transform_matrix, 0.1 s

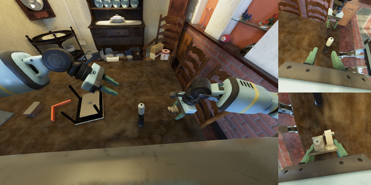R 387 -234 146, 0 21 -98, 100 3 1, 58. L 430 85 325, -1 -71 -70, -100 1 0, 46. Base. Camera 141 -5 633, 64 -4 -77, -6 -100 0
right matrix: -0.031 1.000 0.002 0.387 0.978 0.030 0.207 -0.234 0.206 0.008 -0.978 0.146; gripper: 0.058
left matrix: -0.005 -1.000 -0.008 0.430 -0.702 0.009 -0.712 0.085 0.712 0.002 -0.702 0.325; gripper: 0.046
base: 0.000 0.000 0.000

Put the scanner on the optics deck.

right matrix: -0.030 1.000 -0.001 0.395 0.956 0.029 0.291 -0.201 0.291 0.007 -0.957 0.185; gripper: 0.048
left matrix: -0.006 -1.000 -0.007 0.430 -0.493 0.009 -0.870 0.063 0.870 -0.001 -0.493 0.363
